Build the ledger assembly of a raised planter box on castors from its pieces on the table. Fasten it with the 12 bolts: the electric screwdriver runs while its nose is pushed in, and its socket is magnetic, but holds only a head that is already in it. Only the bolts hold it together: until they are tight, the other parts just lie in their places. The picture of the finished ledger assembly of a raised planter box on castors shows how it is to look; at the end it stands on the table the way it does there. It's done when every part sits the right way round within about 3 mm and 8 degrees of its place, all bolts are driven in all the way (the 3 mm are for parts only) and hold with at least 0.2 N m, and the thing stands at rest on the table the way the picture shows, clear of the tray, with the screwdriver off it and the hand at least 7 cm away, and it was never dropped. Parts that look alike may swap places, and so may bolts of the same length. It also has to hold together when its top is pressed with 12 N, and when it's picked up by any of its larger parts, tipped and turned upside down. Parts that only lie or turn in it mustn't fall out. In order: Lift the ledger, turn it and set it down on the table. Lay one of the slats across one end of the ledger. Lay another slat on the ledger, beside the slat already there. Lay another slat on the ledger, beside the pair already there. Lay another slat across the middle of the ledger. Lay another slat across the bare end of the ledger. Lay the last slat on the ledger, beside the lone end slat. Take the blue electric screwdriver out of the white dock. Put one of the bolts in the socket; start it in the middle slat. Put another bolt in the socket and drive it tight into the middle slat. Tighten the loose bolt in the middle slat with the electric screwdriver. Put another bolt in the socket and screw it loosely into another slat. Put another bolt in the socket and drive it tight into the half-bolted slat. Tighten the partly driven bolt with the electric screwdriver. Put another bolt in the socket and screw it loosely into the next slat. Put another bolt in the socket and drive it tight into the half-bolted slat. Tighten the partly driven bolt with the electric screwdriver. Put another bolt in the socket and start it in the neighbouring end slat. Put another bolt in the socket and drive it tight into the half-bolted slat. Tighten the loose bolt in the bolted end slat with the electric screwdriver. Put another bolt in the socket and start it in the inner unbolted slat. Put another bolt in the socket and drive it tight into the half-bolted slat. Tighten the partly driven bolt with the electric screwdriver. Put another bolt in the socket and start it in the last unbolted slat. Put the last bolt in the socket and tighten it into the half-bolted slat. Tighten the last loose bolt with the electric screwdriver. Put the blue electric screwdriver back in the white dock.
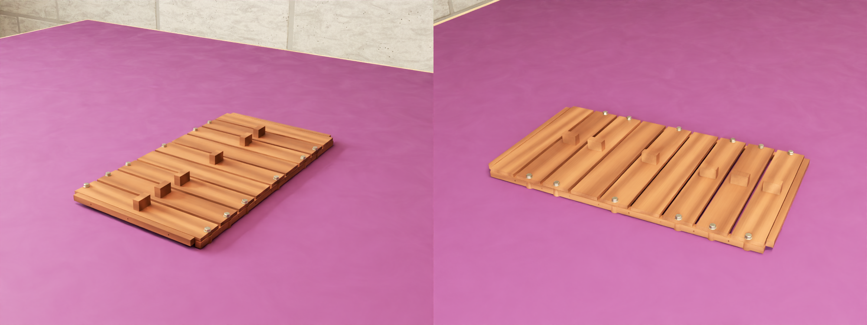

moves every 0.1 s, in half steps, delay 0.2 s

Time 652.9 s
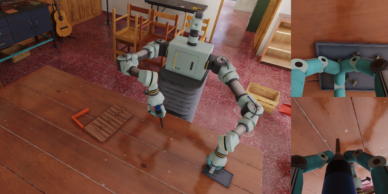C540 R537695448532595493594469515021t500481646i515508646m481508646e483653511 L616750397499600500600501494000t500507634i506496631m493496634e666678446

Rt498522488 Lt500495497i498502499m506503496
Rt498522488m527481480 Lt500493495i496504497m509505493
Rt498522488 Lt500492495i494504497m510505493
Rt498522488
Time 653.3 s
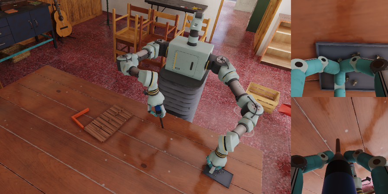C540 R537695448532595493594469515021t500481646i515508646m481508646e483653511 L616750396499600500600501494000t500507634i506495631m493496634e666678446

Rt498522488
Rt498522488 Lt500493495
Rt498522488
Rt498522488
Rt498522488
Rt498522487i481488487
Rt498522487
Rt498522488m528481479
Rt498521488
Rt498522488
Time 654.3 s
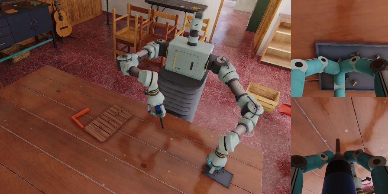C540 R537695448532595493594469515021t500481646i515508646m481508646e483653511 L616750396499600500600501494000t500507634i506495631m493496634e666678446

Rt498522488 L502508502
Rt498522488 L501508496
Rt498522488 L501508492
Rt498522488 L501510492
Rt498522488
Rt498522488 L502506500m508505494
